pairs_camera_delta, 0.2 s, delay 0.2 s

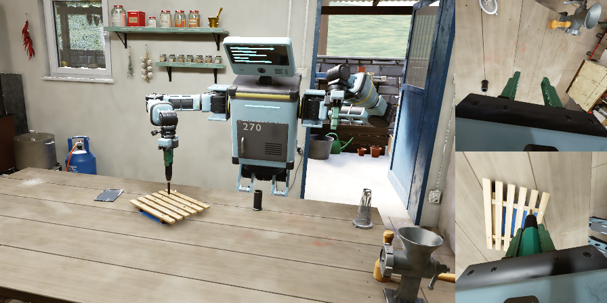R -276 51 1659, -3 96 27, 30 -24 92, 29. L 415 -103 1380, -13 98 -16, -21 -18 -96, 44. Base. Camera 691, 3 -96 -26

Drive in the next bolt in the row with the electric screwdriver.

R: position x=+0 y=+4 z=+1 rotation rx=-0.4 ry=+0.0 rz=-0.1 grip=-29 | L: position x=-1 y=+0 z=+0 | base forward=+0 left=+0 turn_left=+0.0
